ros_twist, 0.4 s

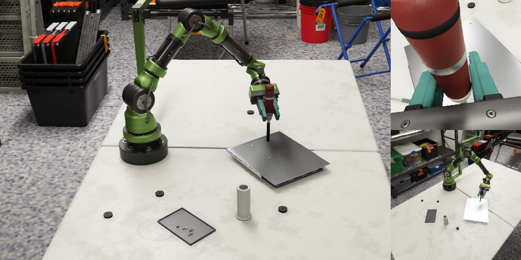R 439 32 138, 25 -86 -44, -96 -29 1, 34. Camera 422 -1718 1019, -12 87 -47, 99 11 -4

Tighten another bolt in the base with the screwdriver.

twist: {linear: {x: 0.000, y: 0.001, z: -0.004}, angular: {x: 0.00, y: 0.00, z: 0.00}}
gripper: {position: 0.000}
